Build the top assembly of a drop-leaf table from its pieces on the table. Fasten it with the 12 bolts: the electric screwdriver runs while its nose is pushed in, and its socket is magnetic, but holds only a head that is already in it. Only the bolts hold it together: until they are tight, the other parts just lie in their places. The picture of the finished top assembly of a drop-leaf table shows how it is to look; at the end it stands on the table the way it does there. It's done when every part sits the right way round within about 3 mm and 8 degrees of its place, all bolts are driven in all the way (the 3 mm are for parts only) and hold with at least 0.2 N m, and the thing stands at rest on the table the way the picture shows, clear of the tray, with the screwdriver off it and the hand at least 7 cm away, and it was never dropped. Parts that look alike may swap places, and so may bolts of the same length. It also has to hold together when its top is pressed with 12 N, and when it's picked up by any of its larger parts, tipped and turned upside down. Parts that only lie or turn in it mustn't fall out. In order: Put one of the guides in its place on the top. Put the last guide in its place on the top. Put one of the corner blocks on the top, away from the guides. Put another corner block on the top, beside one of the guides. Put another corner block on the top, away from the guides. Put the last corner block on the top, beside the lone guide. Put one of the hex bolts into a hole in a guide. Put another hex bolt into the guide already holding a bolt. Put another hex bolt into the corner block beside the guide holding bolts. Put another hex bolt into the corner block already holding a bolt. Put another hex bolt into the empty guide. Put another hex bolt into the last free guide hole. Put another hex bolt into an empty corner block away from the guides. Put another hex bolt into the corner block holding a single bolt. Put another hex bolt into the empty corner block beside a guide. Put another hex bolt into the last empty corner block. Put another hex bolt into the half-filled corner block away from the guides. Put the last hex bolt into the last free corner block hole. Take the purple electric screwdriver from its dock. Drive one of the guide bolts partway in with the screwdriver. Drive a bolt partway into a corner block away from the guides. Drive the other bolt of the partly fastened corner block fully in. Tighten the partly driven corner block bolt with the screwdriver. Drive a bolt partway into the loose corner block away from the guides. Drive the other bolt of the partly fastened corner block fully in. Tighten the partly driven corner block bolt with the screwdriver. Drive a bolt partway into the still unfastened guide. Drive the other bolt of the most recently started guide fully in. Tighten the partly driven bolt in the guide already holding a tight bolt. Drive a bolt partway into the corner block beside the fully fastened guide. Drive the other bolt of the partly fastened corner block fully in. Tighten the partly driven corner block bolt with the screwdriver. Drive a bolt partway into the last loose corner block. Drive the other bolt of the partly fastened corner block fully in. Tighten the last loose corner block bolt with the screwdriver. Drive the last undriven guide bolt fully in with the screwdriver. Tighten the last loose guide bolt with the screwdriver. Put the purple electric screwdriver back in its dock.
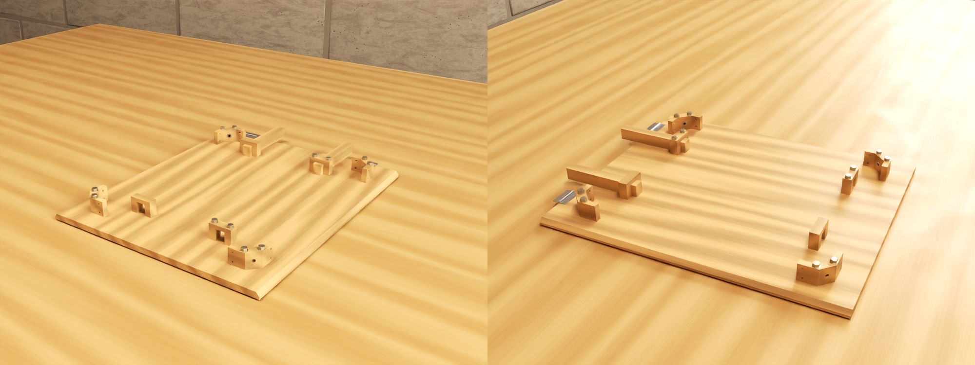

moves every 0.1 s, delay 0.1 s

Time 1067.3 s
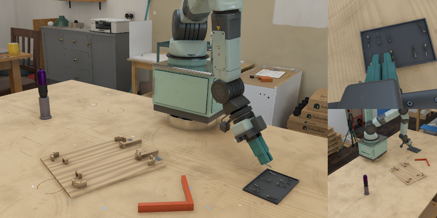C519 R574608456545579459433500426006e537483486

R471486506510487512500
R468489506510486514500
R465491507510484517500
R461492507509483519500
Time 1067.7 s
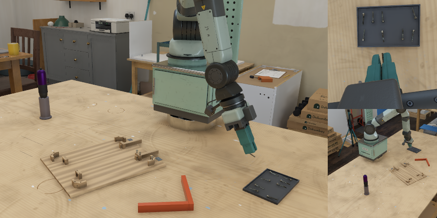C519 R562603458536591479448500414006e522474491

R458493508509482520500
R456495510509480522500
R454497512508479524500
R455498512506479524500
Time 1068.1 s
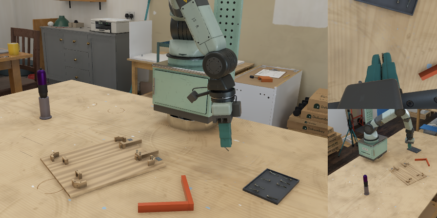C519 R545600462511599497473500404006e504474494

R455499513504479525500
R456501513502479526500
R459502512500480524500
R460503513499481523500
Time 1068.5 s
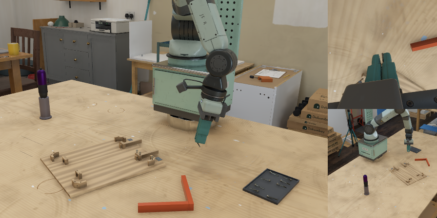C519 R526600467477597500502500400006e511471495

R462504513497483522500
R466505512496484520500e523507493
R470506511496486517500
R472508510496487515500
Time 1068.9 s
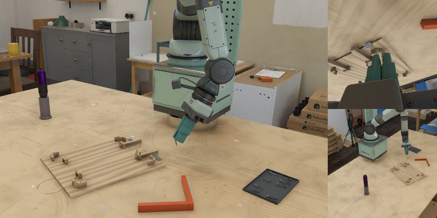C519 R511601472451586487526501403006e522471493

R476511509495488514500
R482512507496490511500
R490510505497493507500
R496508502498496504500
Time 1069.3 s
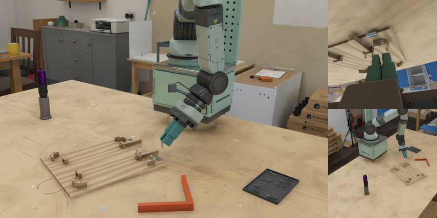C519 R502605475440575474540501409006e526479487

R499504501
hold
hold
hold
hold
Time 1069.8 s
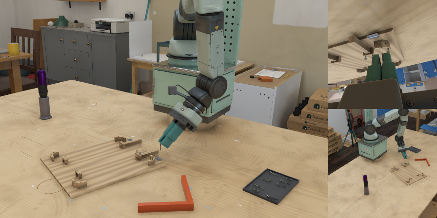C519 R502607476439574472542501409006e527483485

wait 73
R497500499
R492501497501499501500
R488504496502498501500
R486508495503497501500
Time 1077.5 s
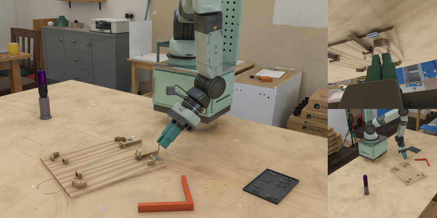C519 R500607475438574472543502410006e526483485

R489510496502497501500
R495509498
R499506500
R501503500
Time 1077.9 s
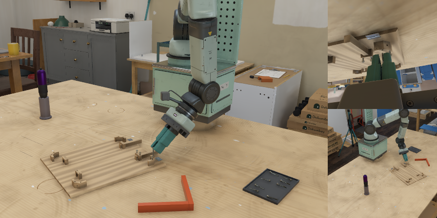C519 R496611473439574472546504411006e524486484

hold
hold
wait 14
R500501500
hold
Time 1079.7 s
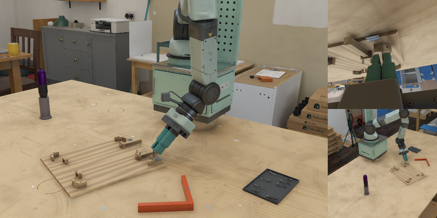C519 R497611474439574472546504411006e524487483

R500501500
hold
R500501500
hold
R500501500
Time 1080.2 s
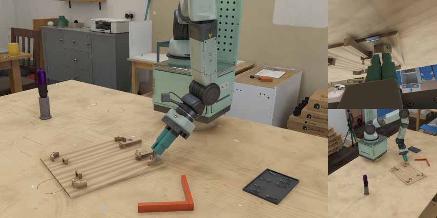C519 R497612474439574472546504411006e524488483

hold
R500501500
hold
R500501500
hold
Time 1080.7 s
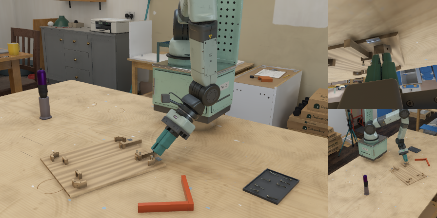C519 R497612474439574472546504411006e524488483

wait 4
Re495501500
hold
hold
hold
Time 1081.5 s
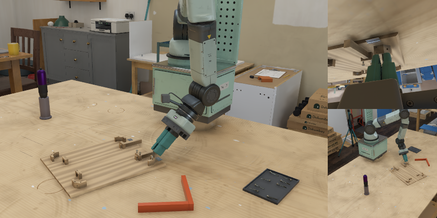C519 R497612474438574472546504411006e522488483

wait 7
R500501500
hold
hold
R500501500
hold
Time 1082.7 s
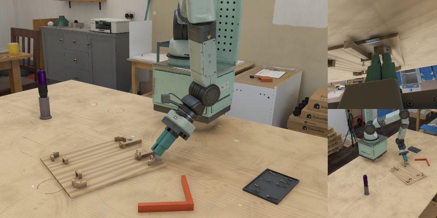C519 R497613474439574472546504411006e522489482

hold
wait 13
R500502499
R500503499
R500503500
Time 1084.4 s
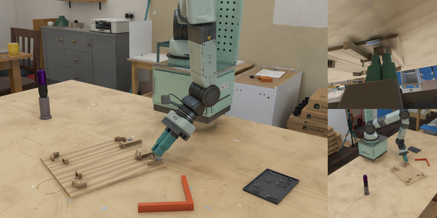C519 R497613473439574472546504411006e522489482

R500503501
R500503500
R499503500
R499503500
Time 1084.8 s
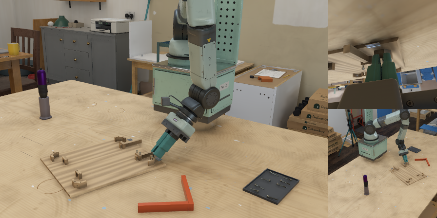C519 R497614473438574472546504411006e522491482

hold
R500502499
R500502499500500500515
R500501500500500500504
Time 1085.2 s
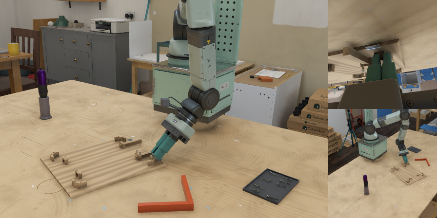C519 R496615473439574472546504411006e522492481

hold
hold
hold
hold
hold
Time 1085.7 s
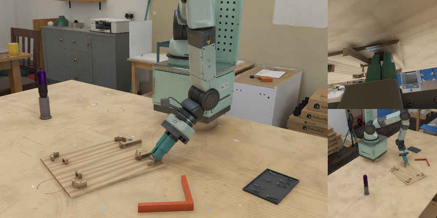C519 R496616473439574472546504411010e522492481

hold
hold
hold
hold
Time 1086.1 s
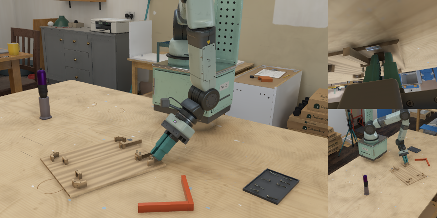C519 R496616473439574472546504411010e522492481

hold
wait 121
R500497500
R500490500
R506484498501501499505
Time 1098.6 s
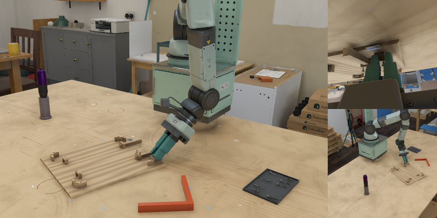C519 R496615473438574472546504411010e522492481

R518481494502504496500
R528483491503507493500
R531488489504509491500
R532492489504511489497
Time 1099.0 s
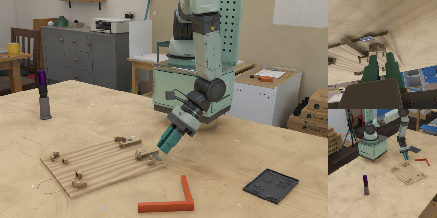C519 R502608471441577476542504409015e524482485

R535495489504512486500
R537495488504514484500
R539496486504515483500
R544496484504516481500
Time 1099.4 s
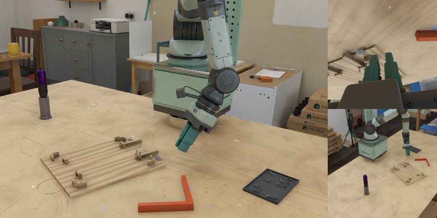C519 R516606467453588490526503404012e523477489

R548497484503518480500e476506498
R549498484501518479500
R550498483500519478500
R551498482498519478500
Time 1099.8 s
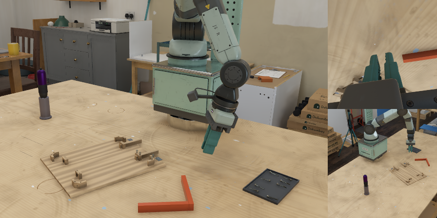C519 R535604460478598502503502400012e515478489

R551499482497519478500
R550500483496519478500
R546501484495518479500
R544502484493517481500
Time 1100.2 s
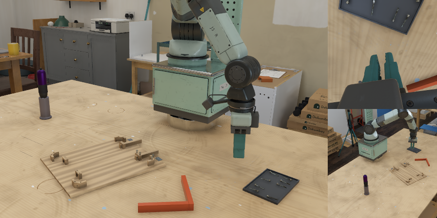C519 R556603452509600499477501403012e511483487

R541504486493516483500
R537507489493514484500
R532511490493513486500
R526513492493512488500
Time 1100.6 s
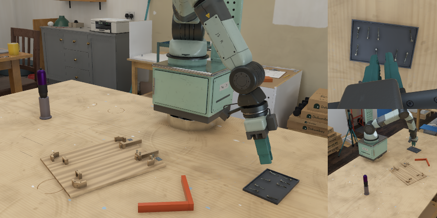C519 R573605446531594485456501410012e516484485

R521515494493511489500
R513515495494508492500
R506512497496505496500
R502507498498502498500
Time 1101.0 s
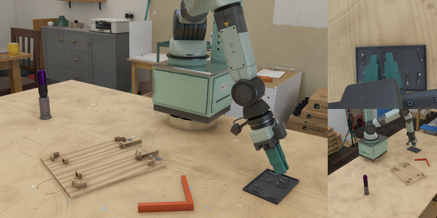C519 R582611443542586472443500418012e533486484

R500503500499501499500
hold
hold
hold
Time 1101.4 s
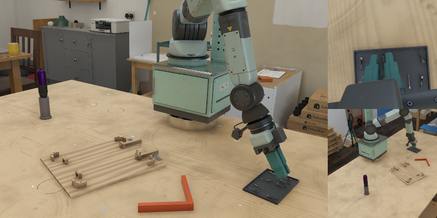C519 R582612443543585469441500419012e537487484

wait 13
R500502501499500498500e504502500
R499505501496500495500
R499509502494500492500
R499511501493500489500
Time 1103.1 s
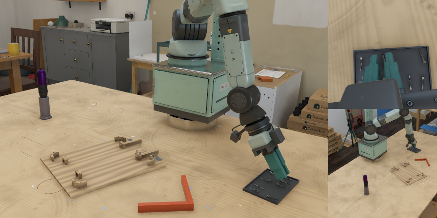C519 R582614443547582466441500419012e538488484

R499510501494500491500
R499508500
R500505500
R499504499
